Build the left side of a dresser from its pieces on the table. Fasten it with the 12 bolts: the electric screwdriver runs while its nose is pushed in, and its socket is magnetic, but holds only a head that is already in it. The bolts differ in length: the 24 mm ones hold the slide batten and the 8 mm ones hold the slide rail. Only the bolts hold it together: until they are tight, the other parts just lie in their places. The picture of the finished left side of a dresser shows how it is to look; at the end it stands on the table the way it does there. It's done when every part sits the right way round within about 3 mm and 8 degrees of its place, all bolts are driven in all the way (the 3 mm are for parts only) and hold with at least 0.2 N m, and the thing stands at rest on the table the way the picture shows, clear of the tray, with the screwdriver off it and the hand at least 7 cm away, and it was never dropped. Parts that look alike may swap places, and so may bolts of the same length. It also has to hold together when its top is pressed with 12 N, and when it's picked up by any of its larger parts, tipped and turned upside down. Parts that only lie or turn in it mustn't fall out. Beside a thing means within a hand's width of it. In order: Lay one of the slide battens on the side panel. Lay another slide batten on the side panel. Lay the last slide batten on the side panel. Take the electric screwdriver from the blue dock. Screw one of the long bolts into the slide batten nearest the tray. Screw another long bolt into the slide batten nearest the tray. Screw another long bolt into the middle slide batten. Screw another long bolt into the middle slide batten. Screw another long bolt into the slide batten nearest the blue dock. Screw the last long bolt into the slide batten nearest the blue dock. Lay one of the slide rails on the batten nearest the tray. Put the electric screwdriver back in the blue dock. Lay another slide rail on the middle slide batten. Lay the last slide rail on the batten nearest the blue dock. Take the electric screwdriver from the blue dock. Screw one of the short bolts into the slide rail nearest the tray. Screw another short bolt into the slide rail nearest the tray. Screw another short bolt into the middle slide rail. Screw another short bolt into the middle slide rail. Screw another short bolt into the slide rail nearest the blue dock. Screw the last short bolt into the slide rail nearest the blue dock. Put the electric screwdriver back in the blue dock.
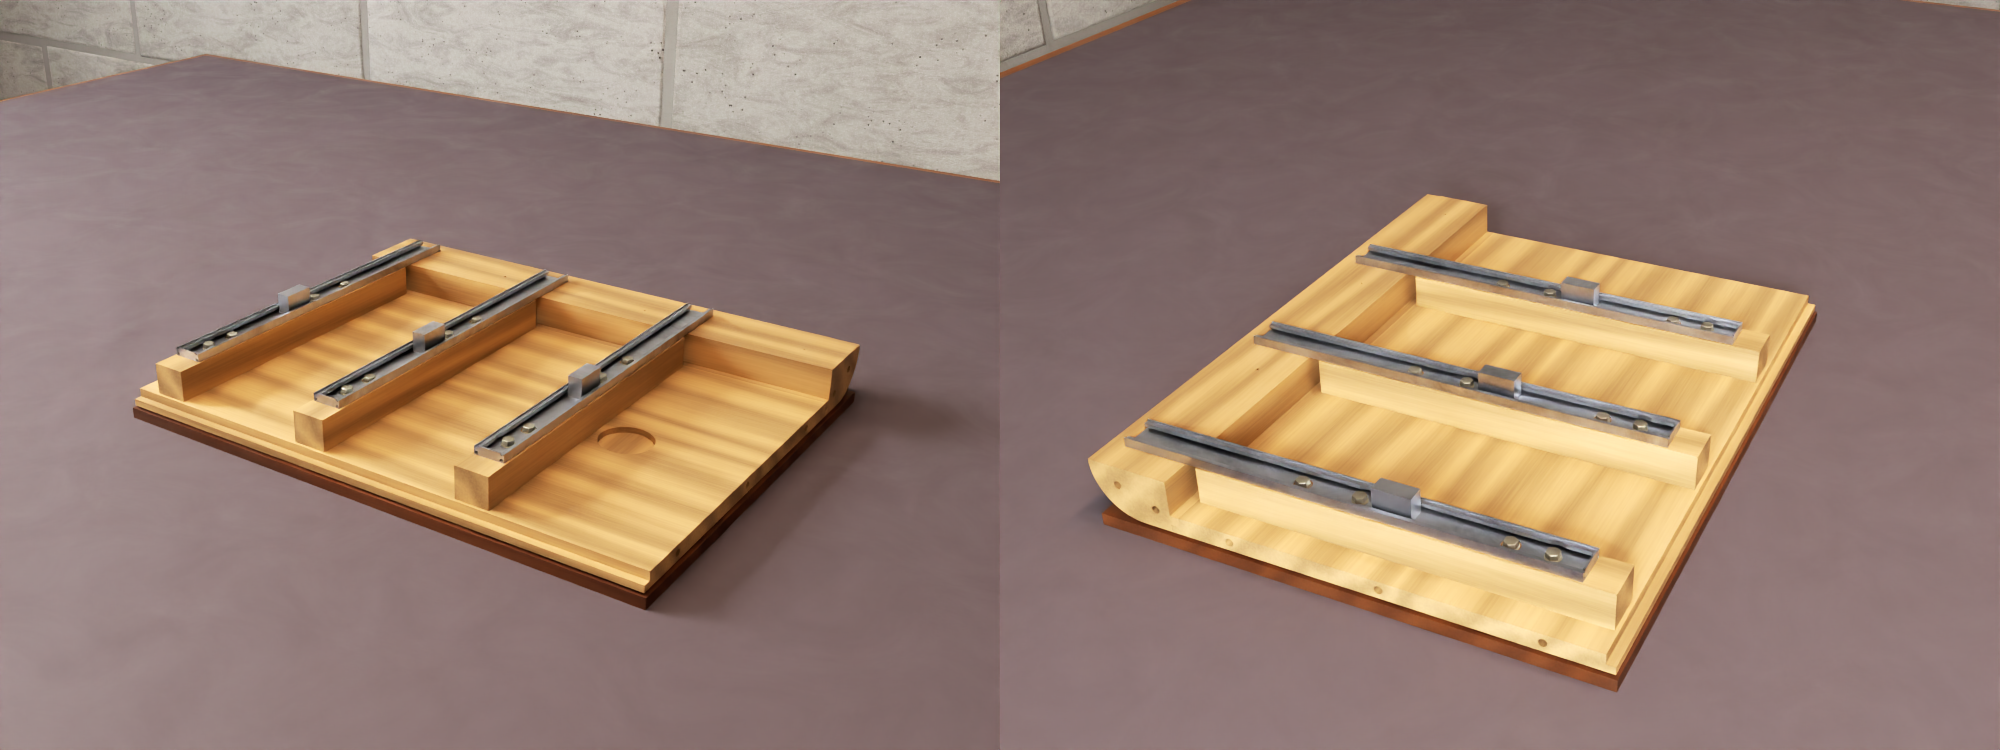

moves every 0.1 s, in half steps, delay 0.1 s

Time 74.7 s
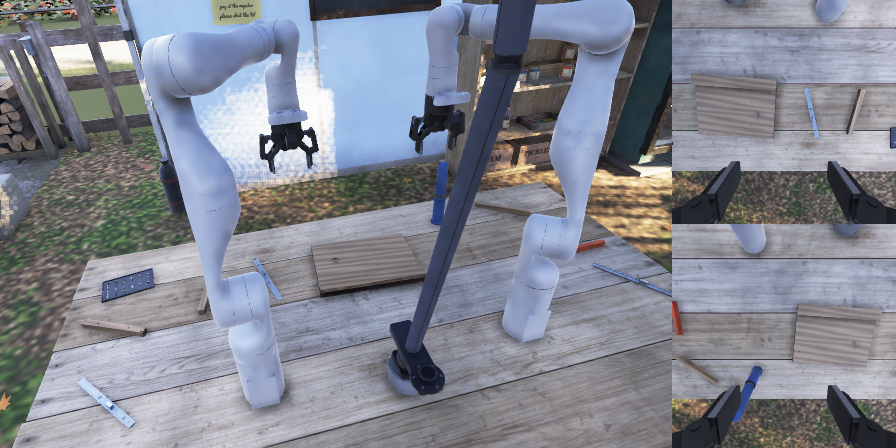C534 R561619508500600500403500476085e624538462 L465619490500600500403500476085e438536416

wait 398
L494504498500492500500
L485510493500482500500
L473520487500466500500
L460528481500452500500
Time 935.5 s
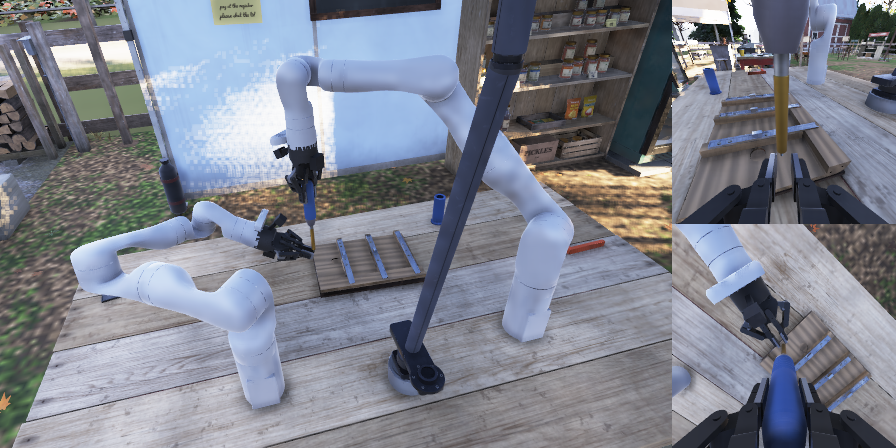C534 R473639491501600500558499581032e550562476 L470688491593536490489499401014e352649434

hold
hold
hold
L497500501
L487500502
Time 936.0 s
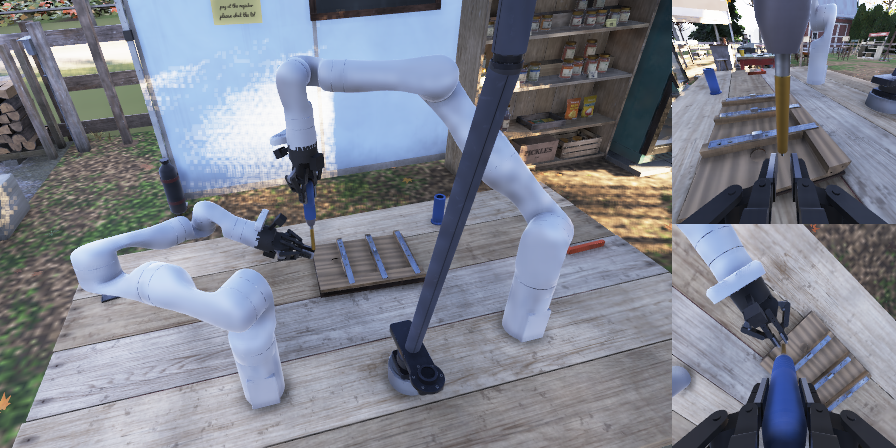C534 R473640491501600500558499582032e550562476 L470688491593536490489500401014e352649434

L472500504
L450498505499500502500
L431496506499500504500
L417494505498498512500
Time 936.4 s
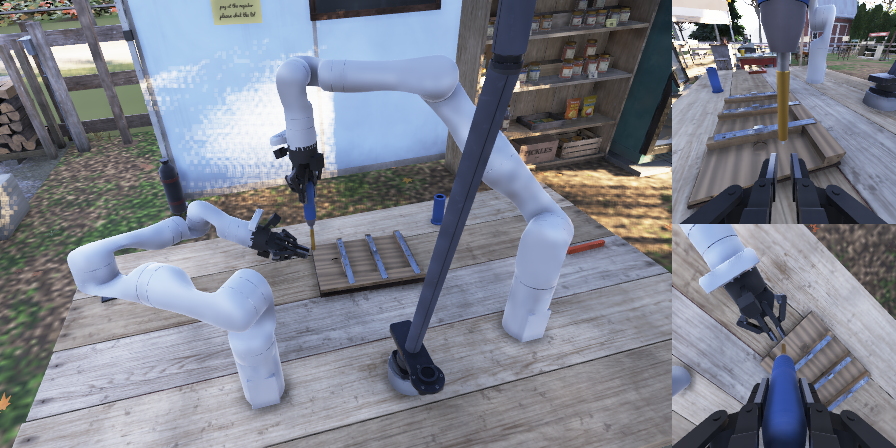C534 R473640491501600500558499582032e550562476 L462688492592537490489499401014e351647430

L411492503496496520500
L403486501494496525500
L398486499493496529504e494416479
R510498503 L396488503494494534500
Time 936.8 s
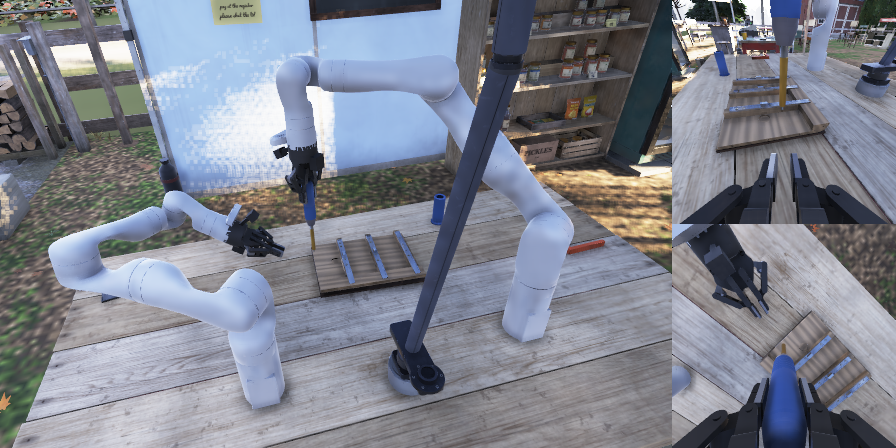C534 R473640491501600500558499582032e550562476 L442686492586550491493495400014e348631425

R522496509 L396492505494494534500
R545490525 L394492502494494532500
R563488534 L393494500494494532500e509434486
R577490541 L397496501494492534500
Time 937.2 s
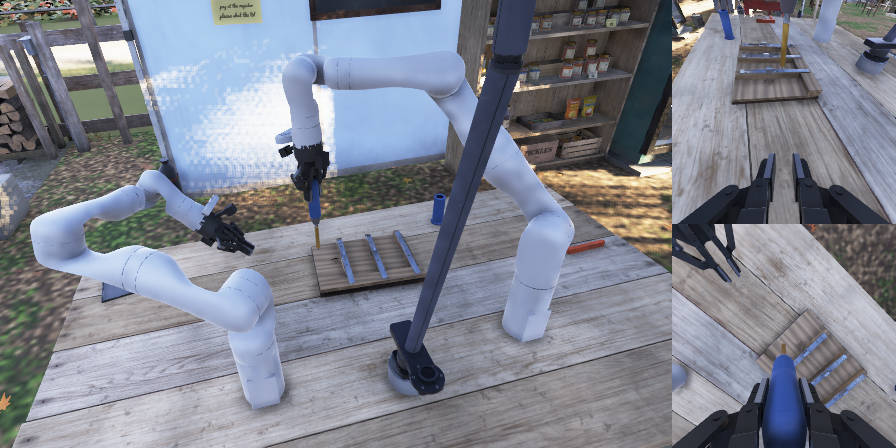C534 R480639494501600501558499582032e558557478 L419684493573568493500490401018e349615421

R582492540 L398500504496492534500
R584494545 L396502503496492532500
R584496547 L395504501496492532500e513458493
R584498545 L395506501496490532500
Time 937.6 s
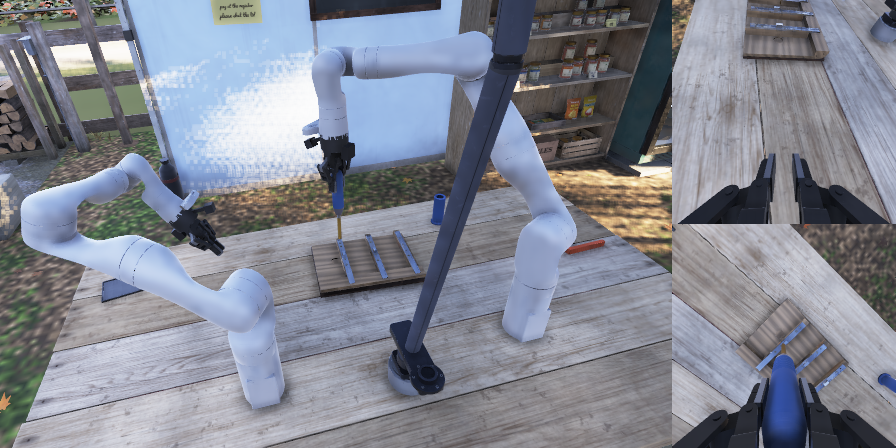C534 R498638504500600500558499582032e574550479 L397684493555583495509488401018e352604419

R585500543 L394508502498490533500
R585504543 L396510505498490533500
R585508542 L396510509498490533500
R585510542e556488501 L397512507501490532500e510480503
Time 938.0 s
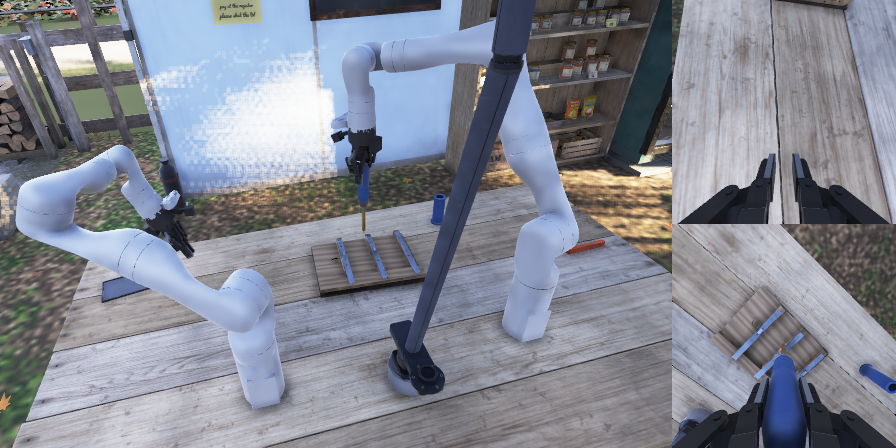C534 R516639513500600500558500582032e587546479 L374685493535594496520489403018e355597419

R585514543 L396514503502490532500
R581518542 L397516501502488532500
R575520540 L403518503501490532500e506490502
R557528531 L415524503500492527500
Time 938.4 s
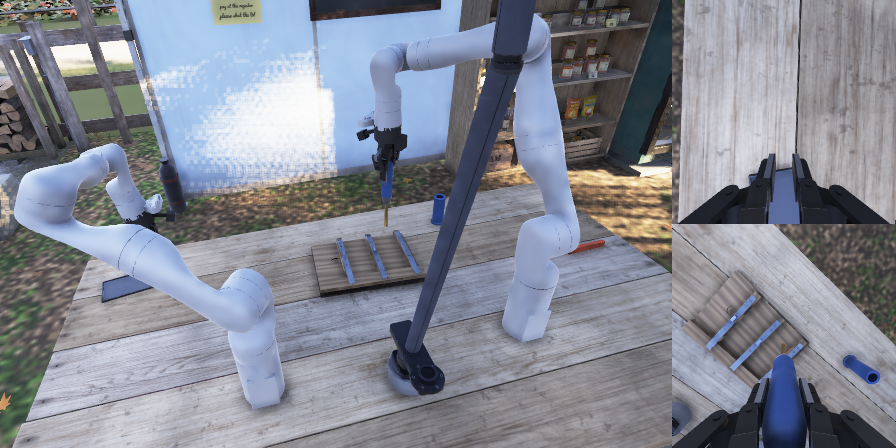C534 R534643522500600500558500582032e598544479 L352688494513599499529495405018e356594419

R534536519 L437534505502494520500
R515534507 L463548503502496513500
R506526502 L485554500
R500512500 L499550502
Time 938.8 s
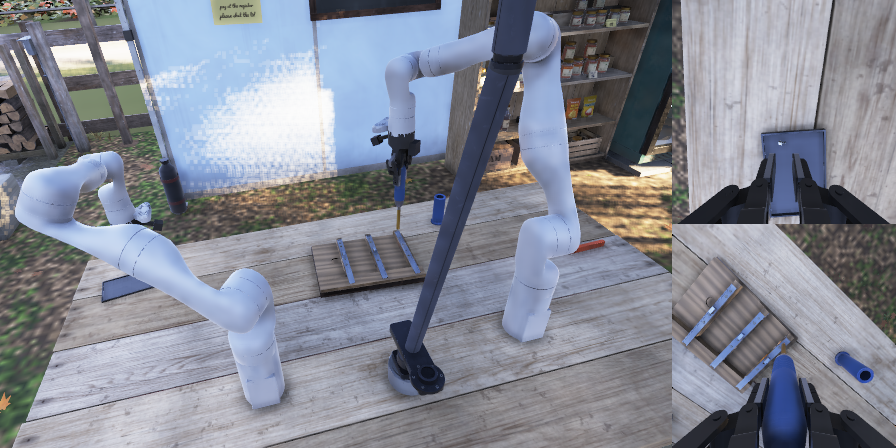C534 R541650526501600500558500582032e599545481 L339696494500600500534499406018e355597420

L501538503
L501524503
L501516503
L500510500
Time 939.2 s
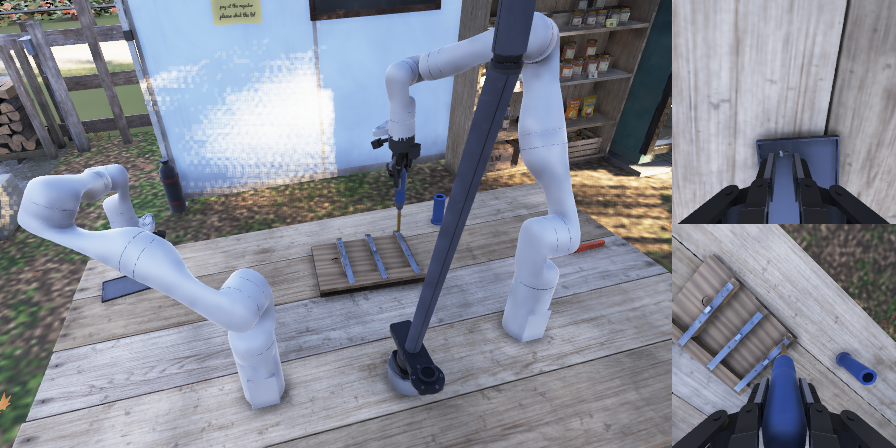C534 R541651526501600500558499582032e599545481 L339703494500600500534500406018e354600421

L500506500
L501506498
L500504500
L500504500e496508499
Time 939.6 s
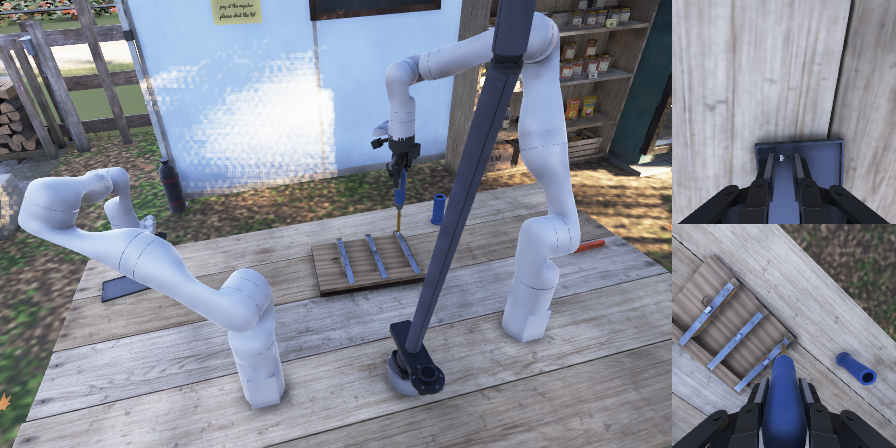C534 R541651526501600500558499582032e599545481 L340704494500600500534500406018e354600421

hold
L500502500
hold
hold
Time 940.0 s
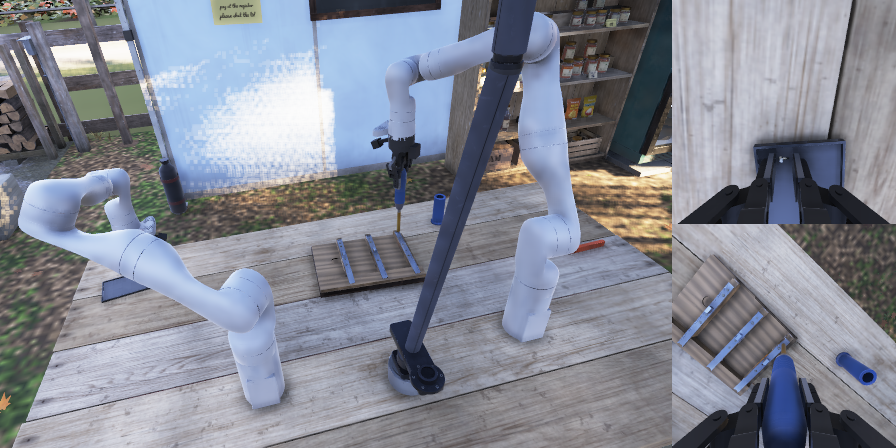C534 R541651526501600500558499582032e599545481 L339705494500600500534500406018e353601421

hold
hold
hold
hold
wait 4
